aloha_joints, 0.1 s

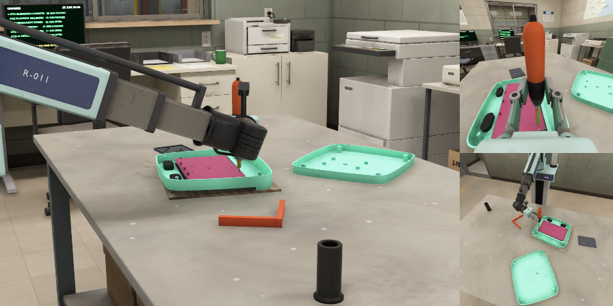R joints 2 69 85 85 96 -72 68, 717 192 176, 35 94 -1, 94 -35 0, 30. Torso joints 675. Base. Camera 56 -1239 473, 40 89 -23, 91 -41 -1
[0.029, 1.202, 0.085, 0.085, 1.670, -1.256, 1.183, 0.31, 0.675, 0.000, 0.000, 0.000]

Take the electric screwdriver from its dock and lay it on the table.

[0.029, 1.197, 0.085, 0.085, 1.673, -1.256, 1.179, 0.00, 0.675, 0.000, 0.000, 0.000]
